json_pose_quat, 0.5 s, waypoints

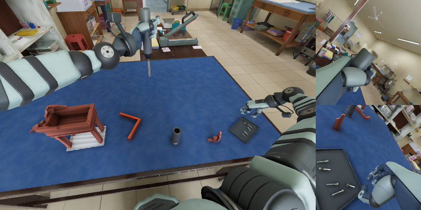R 326 -645 804, -7 8 -100, 77 64 0, 5, tips 15 27 90, 15 53 92, 5 36 62, -8 34 55. L 529 -219 1233, -23 -97 11, -97 23 -7, 0, tips 30 -55 85, 16 -30 59, 5 -30 59, -7 -26 54. Base. Head -23 48. Camera 127 -34 1359, 62 -26 -75, -38 -92 0
{"right": {"position": [0.326, -0.645, 0.804], "rotation": [0.046, -0.422, -0.905, -0.020], "gripper": 0.005, "thumb": [0.015, 0.027, 0.090], "index": [0.015, 0.053, 0.092], "middle": [0.005, 0.036, 0.062], "ring": [-0.008, 0.034, 0.055]}, "left": {"position": [0.529, -0.219, 1.233], "rotation": [0.569, 0.394, -0.538, 0.481], "gripper": 0.000, "thumb": [0.030, -0.055, 0.085], "index": [0.016, -0.030, 0.059], "middle": [0.005, -0.030, 0.059], "ring": [-0.007, -0.026, 0.054]}, "base": [0.000, 0.000, 0.000], "head": [-0.394, 0.837]}

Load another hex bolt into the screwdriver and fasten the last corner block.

{"right": {"position": [0.321, -0.642, 0.794], "rotation": [0.045, -0.426, -0.903, -0.022], "gripper": 0.006, "index": [0.014, 0.053, 0.093], "middle": [0.005, 0.036, 0.063]}, "left": {"position": [0.529, -0.219, 1.234], "rotation": [0.568, 0.395, -0.538, 0.483], "thumb": [0.029, -0.059, 0.083], "index": [0.018, -0.037, 0.045], "middle": [0.005, -0.039, 0.045], "ring": [-0.009, -0.037, 0.044]}, "head": [-0.392, 0.837]}
